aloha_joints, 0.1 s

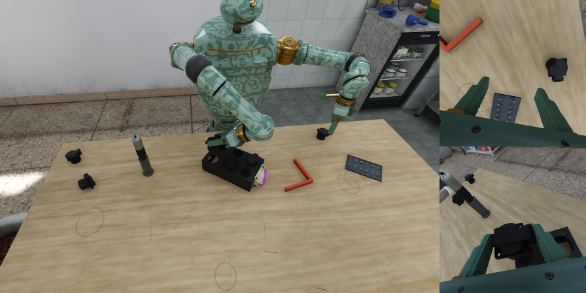R joints 122 -8 -136 69 -113 149 128, 469 -132 179, -41 -73 -55, -78 59 -20, 62. L joints 85 73 -63 115 134 -126 139, 446 369 179, 0 0 -100, -81 59 0, 71. Torso joints 237. Base. Camera 1100 -197 797, -69 9 -72, 12 99 1
[1.481, 1.270, -1.106, 2.011, 2.341, -2.206, 2.435, 0.65, 2.124, -0.144, -2.378, 1.200, -1.970, 2.594, 2.240, 0.57, 0.237, 0.000, 0.000, 0.000]

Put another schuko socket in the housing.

[1.480, 1.270, -1.105, 2.010, 2.341, -2.204, 2.434, 0.65, 2.050, -0.142, -2.370, 1.174, -1.987, 2.557, 2.292, 0.48, 0.237, 0.000, 0.000, 0.000]
